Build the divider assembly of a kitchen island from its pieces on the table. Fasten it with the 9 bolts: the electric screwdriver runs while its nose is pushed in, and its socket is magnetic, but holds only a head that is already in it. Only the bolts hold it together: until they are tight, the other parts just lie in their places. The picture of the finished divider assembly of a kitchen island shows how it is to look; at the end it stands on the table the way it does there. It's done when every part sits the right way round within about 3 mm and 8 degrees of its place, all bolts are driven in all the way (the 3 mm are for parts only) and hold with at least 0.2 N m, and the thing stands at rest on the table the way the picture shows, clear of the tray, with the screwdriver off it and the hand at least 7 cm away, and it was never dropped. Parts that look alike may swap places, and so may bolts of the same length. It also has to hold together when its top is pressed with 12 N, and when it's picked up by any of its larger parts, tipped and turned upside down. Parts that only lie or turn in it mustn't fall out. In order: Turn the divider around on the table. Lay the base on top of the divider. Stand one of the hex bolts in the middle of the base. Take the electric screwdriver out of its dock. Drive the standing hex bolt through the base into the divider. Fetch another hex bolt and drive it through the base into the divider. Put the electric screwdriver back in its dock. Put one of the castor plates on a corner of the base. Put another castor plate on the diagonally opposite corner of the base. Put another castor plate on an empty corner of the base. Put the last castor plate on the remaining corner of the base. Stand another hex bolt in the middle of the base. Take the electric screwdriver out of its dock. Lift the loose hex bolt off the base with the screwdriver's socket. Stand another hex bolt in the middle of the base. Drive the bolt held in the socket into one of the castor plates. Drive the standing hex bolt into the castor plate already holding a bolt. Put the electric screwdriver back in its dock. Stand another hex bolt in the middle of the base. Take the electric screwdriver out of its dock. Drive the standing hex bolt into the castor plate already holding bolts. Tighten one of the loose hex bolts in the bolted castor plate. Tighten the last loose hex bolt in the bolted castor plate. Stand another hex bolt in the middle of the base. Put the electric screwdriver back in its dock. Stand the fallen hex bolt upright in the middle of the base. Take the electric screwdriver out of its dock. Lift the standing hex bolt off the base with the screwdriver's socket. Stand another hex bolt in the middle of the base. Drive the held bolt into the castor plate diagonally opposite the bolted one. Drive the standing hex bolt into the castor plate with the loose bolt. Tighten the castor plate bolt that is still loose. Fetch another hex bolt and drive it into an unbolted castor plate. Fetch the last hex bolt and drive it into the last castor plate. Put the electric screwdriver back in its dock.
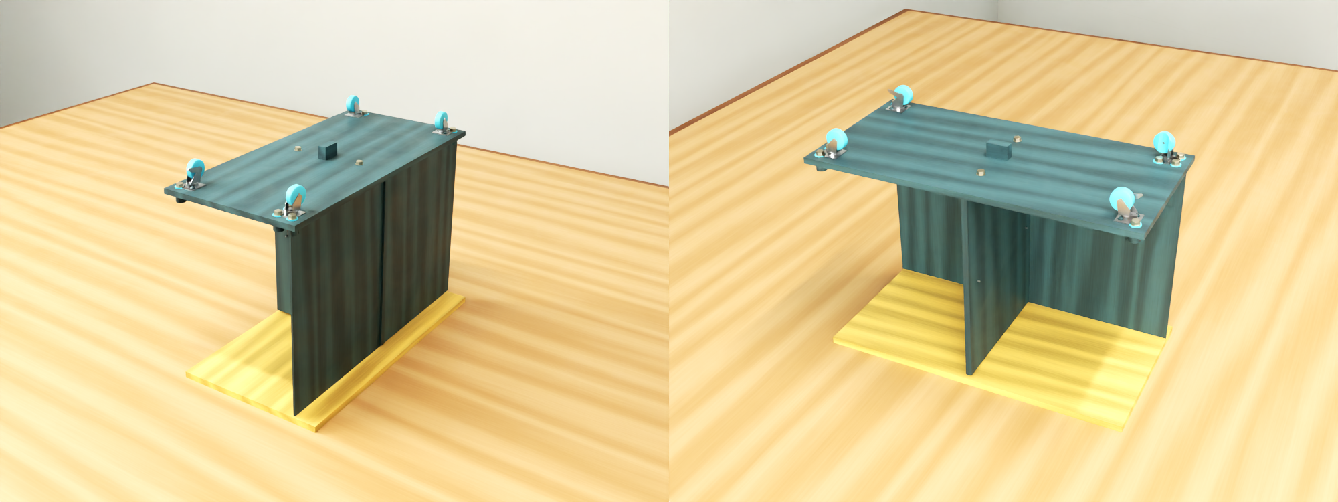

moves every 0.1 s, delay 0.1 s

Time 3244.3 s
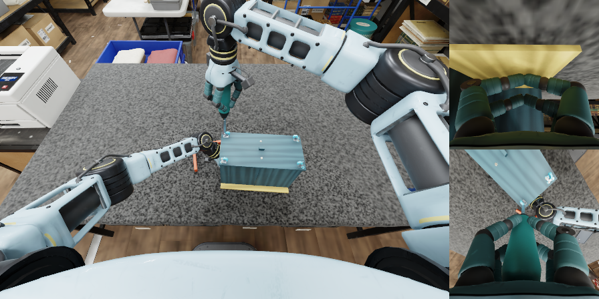C558 R497589347504600498428501431006t522489628i519512629m481505627r481492628e563545307 L516673337567574496507499600000t519506606i519494606m481494608r481505608e432595289 E500558

R501474500 L492499498
R504465499 L485493499
R515465497 L476489499500500499500
R530468493 L470485500
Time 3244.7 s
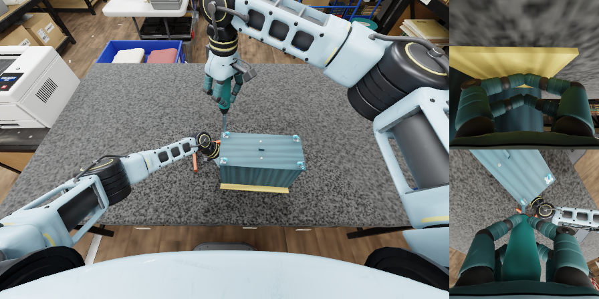C558 R497583347503600498429501430006t522490628i519512629m481505627r481492628e562542306 L514672337567574496507500600000t519506607i519494607m481494608r481505608e430595288 E500558

R544474490e540489492 L460482501
R555481488e549488488 L450480503
R562488487 L444479504
R564493487 L443479504500500501500
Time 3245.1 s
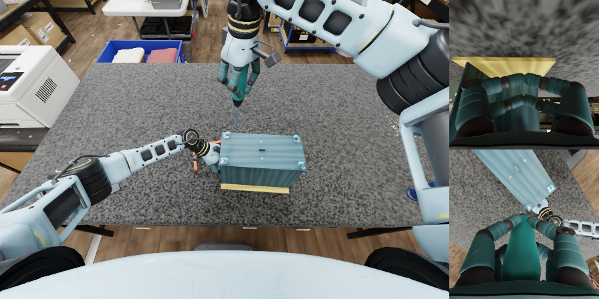C558 R509575345503600499429501430006t522490628i519512629m481505627r481492628e573538304 L503667337568573496506499600000t519506608i519495608m481494608r481505608e419592286 E500558

R565495486 L451477502500501511500t500498499i500503498m500503498r500497498
R566497486 L462473501501501523500t500502500i500498500m500499500r500502499
R567498485 L476471500502501535500t500505501i500495501m500495501r500505501
R567499486 L486470500503500541500t500505501i500494501m500494501r500506501
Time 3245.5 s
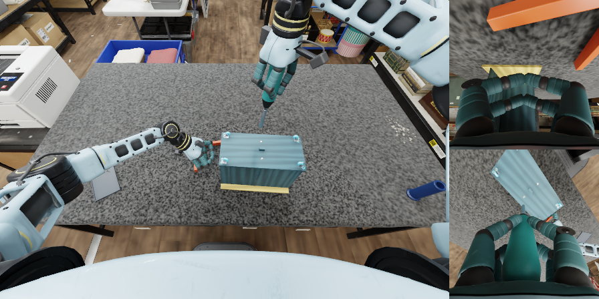C558 R529573341503600499429501430006t522490628i519512629m481505627r481492628e591538297 L486660338561579496507500600000t519507608i519494608m481494608r481506608e407586285 E500558

R567500485 L492473500503500538500t500504501i500495501
R566499485 L494478500503500531500
R564499486499499499500 L496485500502500521500m500499500
R560498488
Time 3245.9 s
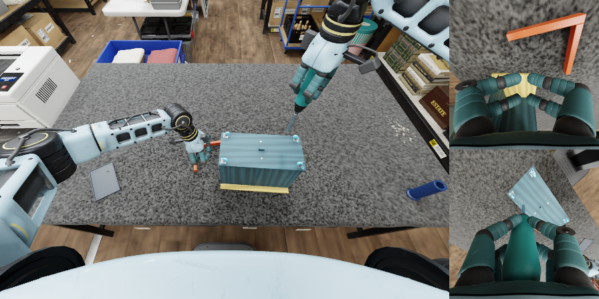C558 R550573337503600499429501430006t522490628i519512629m481505627r481492628e605540287 L480653339526597499507500600007t519512609i519488609m481488609r481511609e409576293 E500558

R550498490
R539498492
R524499494
R512499496
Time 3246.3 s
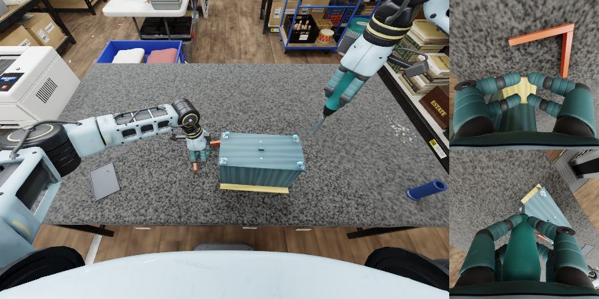C558 R567573334503600498430501429006t522490628i519512629m481505627r481492628e614542277 L479651339516599499507499600008t519512609i519488609m481488609r481512609e411574295 E500558

hold
R501498498
hold
hold
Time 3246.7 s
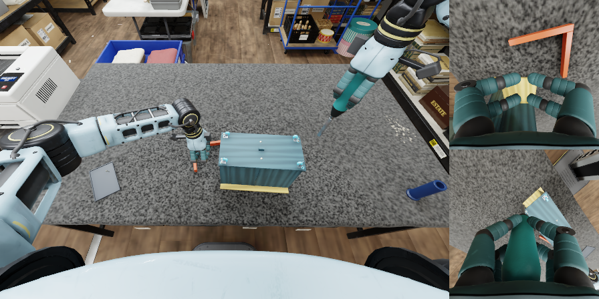C558 R570573333504600498430501429006t522490628i519512629m481505627r481492628e615542275 L479651339515599499507500600008t519512609i519488609m481488609r481512609e411574295 E500558

hold
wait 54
L491500497
L480500496501501500500
R498498499 L463501495501503500500
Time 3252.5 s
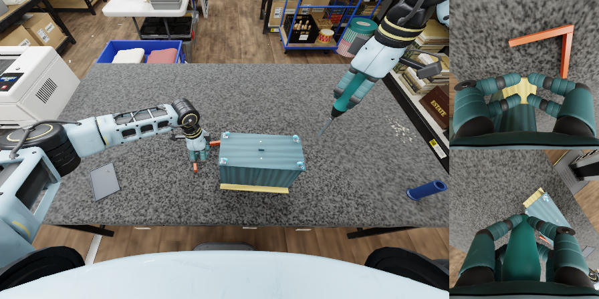C558 R570573333504600498430501429006t522490628i519512629m481505627r481492628e615542275 L478651339515599499507499600008t519512609i519488609m481488609r481512609e411574295 E500558

L448501494500504500500
L438501493500504500500
L433501492500504500500
L432501491500505500500
